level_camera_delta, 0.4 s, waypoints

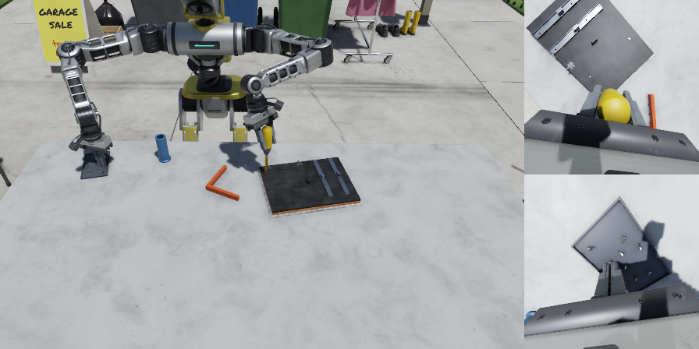R -608 963 1157, 0 100 0, -97 0 26, 2. L 24 815 1085, 26 93 -27, -71 0 -71, 37. Base. Camera 978, 0 66 75, 100 0 0

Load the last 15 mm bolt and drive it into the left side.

R500501500500500500498 L500505500501500500490
